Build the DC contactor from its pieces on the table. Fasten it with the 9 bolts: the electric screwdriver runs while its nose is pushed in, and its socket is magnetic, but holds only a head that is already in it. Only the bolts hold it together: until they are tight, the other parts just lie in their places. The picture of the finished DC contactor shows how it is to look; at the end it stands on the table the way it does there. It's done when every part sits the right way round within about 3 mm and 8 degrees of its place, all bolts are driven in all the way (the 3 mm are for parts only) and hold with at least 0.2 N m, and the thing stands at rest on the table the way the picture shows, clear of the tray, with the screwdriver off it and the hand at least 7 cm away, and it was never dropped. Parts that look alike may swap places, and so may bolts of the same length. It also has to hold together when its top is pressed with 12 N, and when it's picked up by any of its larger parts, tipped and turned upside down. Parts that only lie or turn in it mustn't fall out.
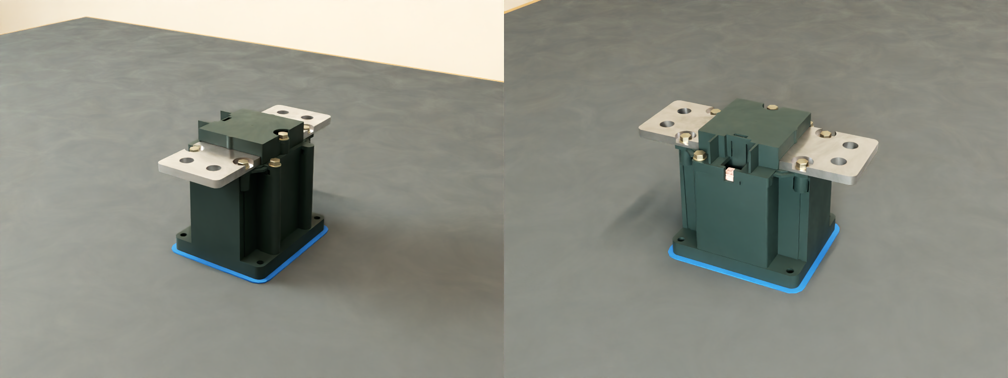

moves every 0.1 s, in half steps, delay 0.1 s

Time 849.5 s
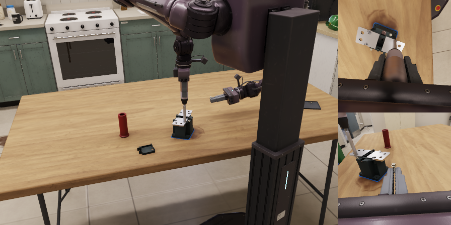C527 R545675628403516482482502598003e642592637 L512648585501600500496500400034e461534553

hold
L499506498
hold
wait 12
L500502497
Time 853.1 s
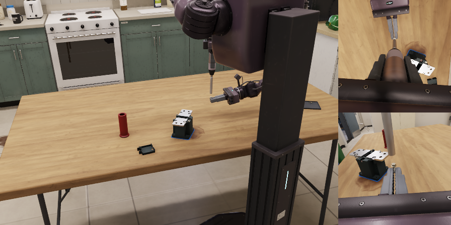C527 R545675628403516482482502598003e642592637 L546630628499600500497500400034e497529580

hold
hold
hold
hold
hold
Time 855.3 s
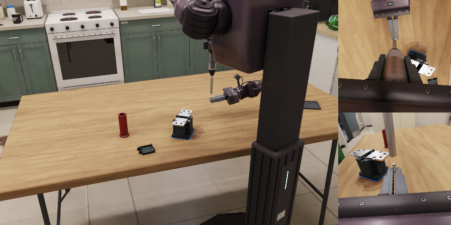C527 R545675628403516482482502598003e642592637 L546630628500600501497501400034e498530581

L495510496
L496510498
L498506497
L499504496
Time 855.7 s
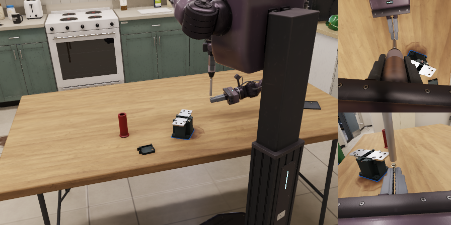C527 R545675628403516482482502598003e642592637 L546633628500600500497500400034e497531581

L499502496
L500500497
hold
hold
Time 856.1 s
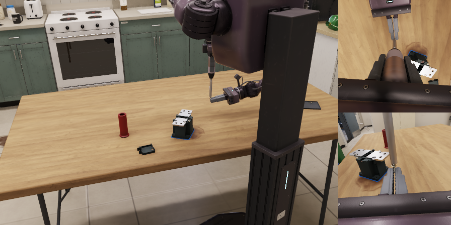C527 R545675628403516482482502598003e642592637 L546634628500600501497501400034e497532581

L501498494
hold
L501496494
hold
L500496497
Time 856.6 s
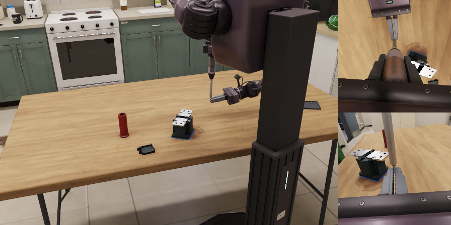C527 R545675628403517482482502598003e642592637 L546635628500600500497500400034e497532581

hold
L500498497
L500498497500490500500
L499498496500474500500
L499498496500464500500
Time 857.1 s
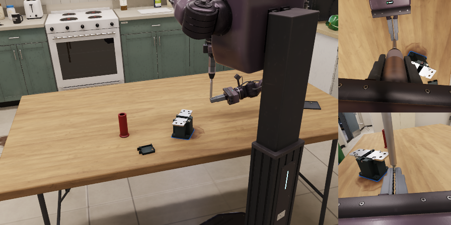C527 R545675628403517482482502598003e642592637 L546635628500600500500500400034e497532581

L499498498500462500500
L500498497500462500500
L500498497500462500500e500508503
L500496497499464498500
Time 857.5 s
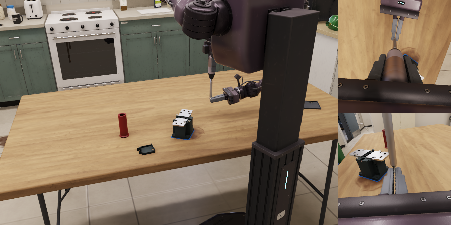C527 R545675628403517482482502598003e642592637 L546635628499600500529500404034e496535582

L500496497499464498500
L500498497500462500500
L500498497500462500500
L499498496502464499500
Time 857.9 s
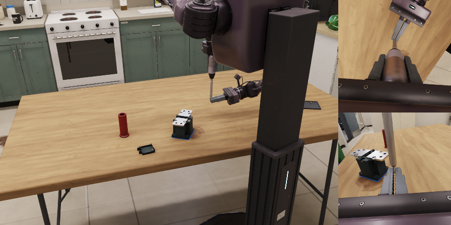C527 R545675628403517482482502598003e642592637 L546635629500600500555500416034e496537582

L502498496502464499500
L501498494500462500500
L500498497500462500500e504508502
L500498497500464500500e508494501
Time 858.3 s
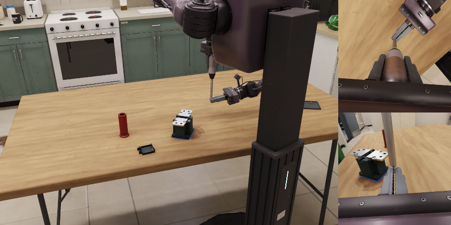C527 R545675628403517482482502598003e642592637 L547635628500600500577500436034e494540582

L500498497500464500500e508488501
R500496497501498502500 L500498497500462500500
L498500497500464500500
R498498497500500500500 L497500495500476500500
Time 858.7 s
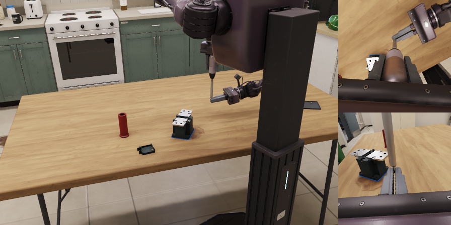C527 R545675628403516482482502598003e642592637 L547635629500600500592500461034e495539582

L498498497500490500500
hold
hold
hold
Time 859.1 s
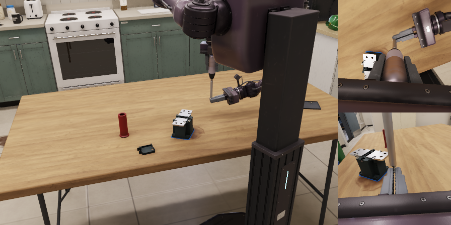C527 R545675628403517482482502598003e642592637 L546635629499600499596500471034e495541582

hold
hold
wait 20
L499494496
L499490496
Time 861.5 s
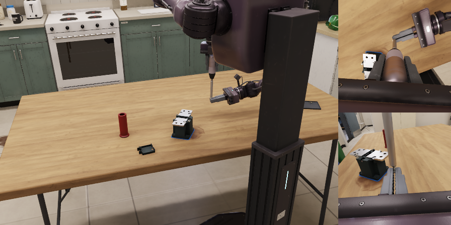C527 R545675628403517482482502598003e642592637 L546635629499600499596500471034e495541582

L496492498
hold
hold
L499498496
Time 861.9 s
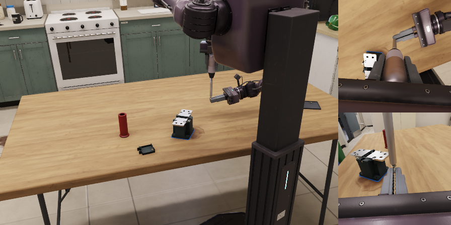C527 R545675628403516482482502598003e642592637 L546634629500600499596500471034e494540582

hold
R500498497
L499498496
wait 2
L500496497
hold
L500496497
L499496498
L498498497502504499500
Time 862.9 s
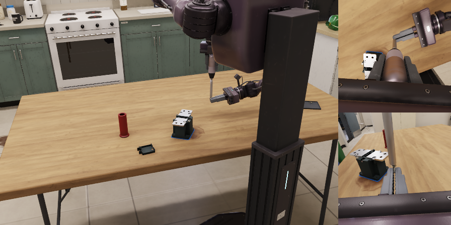C527 R545675628403516482482502598003e642592637 L546634629500600499596500471034e494540582

L499498496502518499500
L499498496500532500500
L502496496500538500500e511486502
L502498496500538500500
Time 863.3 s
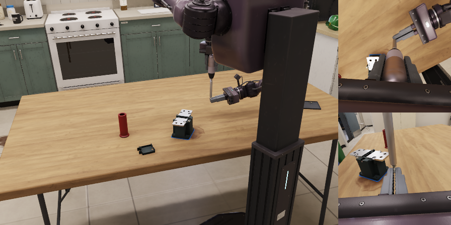C527 R545675628403516482482502598003e642592637 L546635629500600500589500455034e494540582

L499498496500538500500
L498498497500536500500
L498498497500536500500
L499498496500538500500
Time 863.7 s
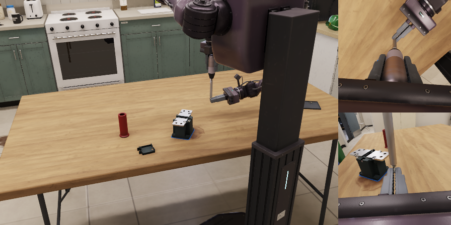C527 R545675628403516482482502598003e642592637 L546635629500600500573500432034e495537582

L499496496500538500500e510484500
L500496497500536500500
L500498497500536500500
L500498497501538502500
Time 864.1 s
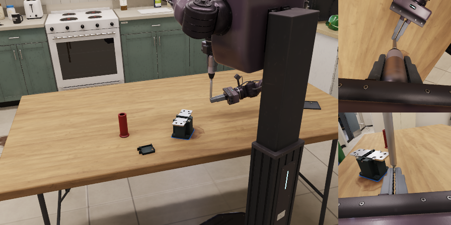C527 R545675628403516482482502598003e642592637 L546635629500600499550500413034e497534582

L500496497503538500500
L499496498502536499500
L498498497500536500500
L500498497500536500500e512486499
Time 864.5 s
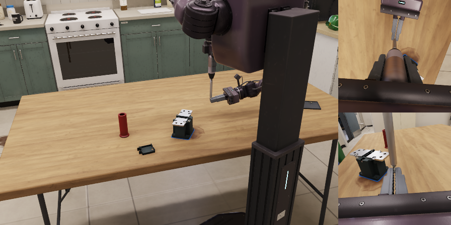C527 R545675628403516482482502598003e642592637 L546635629500600500523500403034e498532582

L500498497503538500500
L500498497503532500500
L500498497503518500500
hold
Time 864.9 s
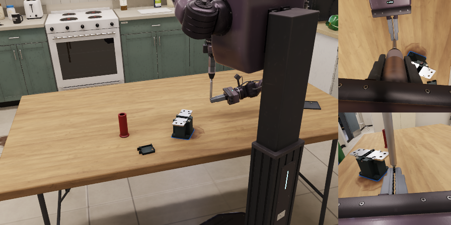C527 R545675628403517482482502598003e642592637 L546635628500600500498500400034e500529581

hold
hold
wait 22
L499498498502488499500
L498498497502472499500
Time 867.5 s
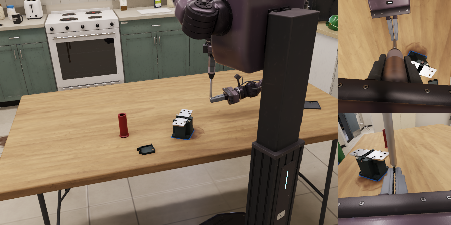C527 R545675628403517482482502598003e642592637 L546635628500600500497500400034e500529581

L499500496503464500500
L500500497503462500500
L500498497500462500500
L500498497502464499500e498510501
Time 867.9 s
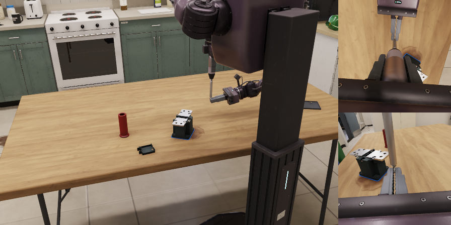C527 R545675628403517482482502598003e642592637 L546635628499600500522500402034e498532582

L500498497502464499500
L500494497502462499500
L500496497502462499500
L499496498500464500500
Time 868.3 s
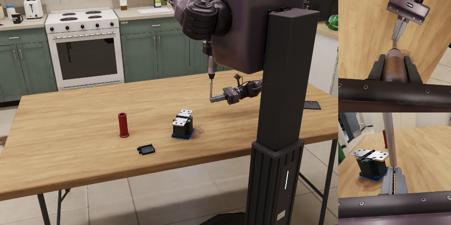C527 R545675628403516482482502598002e642592637 L546635628500600500549500413034e497534582

L499496498500464500500
L499496498502462499500
L499496498502462499500
L500496497500464500500e502506503
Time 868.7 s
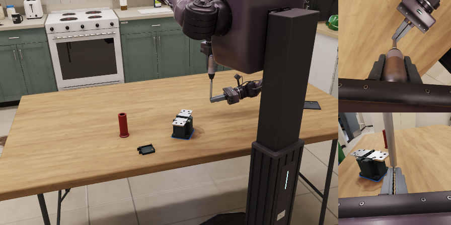C527 R545675628403516482482502598003e642592637 L546635629500600500572500430034e496537582

L500494497500464500500
L500496497503462500500
L499496496502462499500
L498496497502464499500
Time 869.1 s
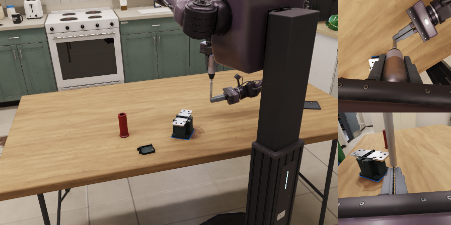C527 R545675628403516482482502598002e642592637 L546635629500600500589500454034e495539582

L498496497500474500500
hold
L500496497
hold
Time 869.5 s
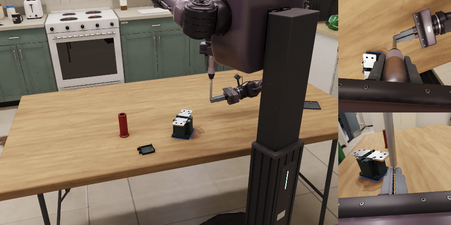C527 R545675628403516482482502598003e642592637 L546635629500600499596500472034e494541582

hold
hold
hold
hold
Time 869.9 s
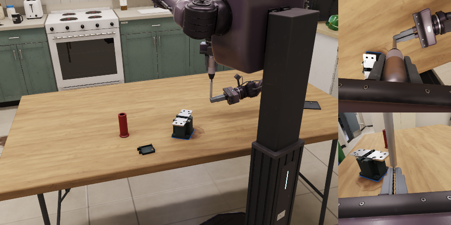C527 R545675628403516482482502598003e642592637 L546635629500600499596500471034e494541582

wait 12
R500500497502500499514
R500500497502500499511
R500500497500500500500
hold
hold
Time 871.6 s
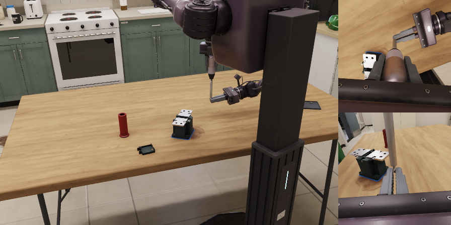C527 R545675628403517482482501598012e642592637 L546635629500600499596500471034e494541582

hold
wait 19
R503496498
R510496498
R522498500499500498500
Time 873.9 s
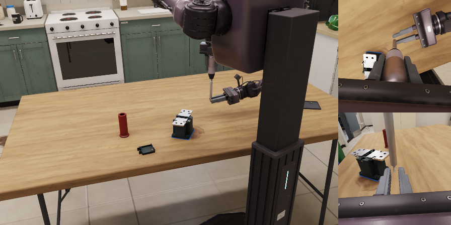C527 R545675628403516482482502598014e642592637 L546635629500600499596500471034e494541582

R532500504495502496497
R548502510487504492507 L493496490
R562502515477508484500 L486494483
R571506521464512476500 L472496473e474478484
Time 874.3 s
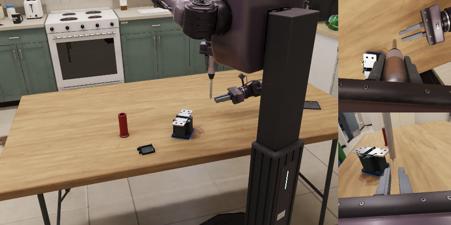C527 R553675630403519482483507598014e647589636 L545635628500600499596500471034e494541582

R576508525452518470500 L457498459e466468475
R582508526444522466500 L445498448502500499500
R583506525440526464500 L438498443
R583504528441532461500 L436496440e442488455
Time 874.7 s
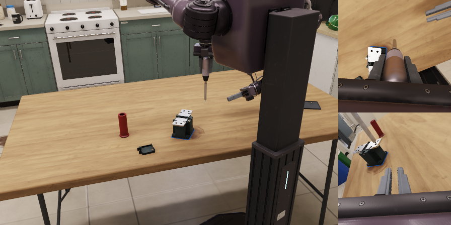C527 R570677635407534486502543590011e657579635 L537635621500600500596500471034e484537576

R583506528442536462500 L439496440
R583510528443538464500 L442496441
R583512528445542463500 L440498439
R584510529448546463500 L438498439e451492437
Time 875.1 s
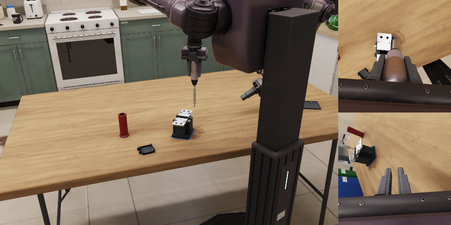C527 R589679642416553489539572557011e667567631 L523635609500600501596500471034e471535565

R585508528449548465500 L435498438501500502500
R584508529453552467500 L439500440
R584510529455554468500 L446504447500500500500
R585512528458556468500 L459508458
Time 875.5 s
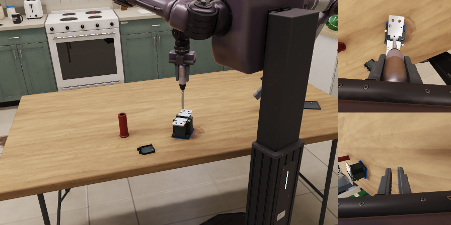C527 R608681648430571494570571506011e673560626 L508635596500600501596501471034e460534550

R588514529461560469500 L471512469
R587514527464562469500 L483510480
R587510527467564470500 L491506487
R587508527471568472500 L496502491
